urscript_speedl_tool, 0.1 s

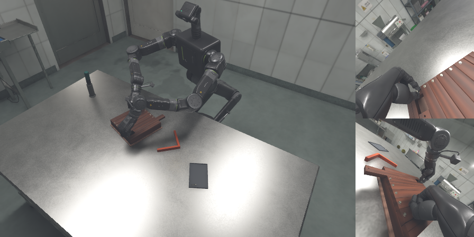R -253 1022 1148, -1 93 -36, -7 -36 -93, 0, tips 34 68 98, 21 43 63, 5 40 64, -10 38 59, -22 37 55. L -287 1005 943, 0 100 0, 75 0 66, 0, tips 12 -38 125, 21 -52 126, 6 -45 69, -10 -42 61, -22 -40 56. Base. Camera 1059, 0 68 73, 100 -1 0

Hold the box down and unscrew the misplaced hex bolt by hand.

speedl(in_tool([0.000, 0.000, 0.000, 0.00, 0.00, 0.00]), a=5) # right
rq_move(255) # right
set_thumb([0.000, 0.000, 0.000]) # right
set_index([0.000, 0.000, 0.000]) # right
set_middle([0.000, 0.000, 0.000]) # right
set_ring([0.000, 0.000, 0.000]) # right
set_little([0.000, 0.000, 0.000]) # right
speedl(in_tool([0.000, 0.000, 0.000, 0.00, 0.00, 0.00]), a=5) # left
rq_move(254) # left
set_thumb([0.000, 0.000, 0.000]) # left
set_index([0.000, 0.000, 0.000]) # left
set_middle([0.000, 0.000, 0.000]) # left
set_ring([0.000, 0.000, 0.000]) # left
set_little([0.000, 0.000, 0.000]) # left
set_base([0.000, 0.000, 0.00])
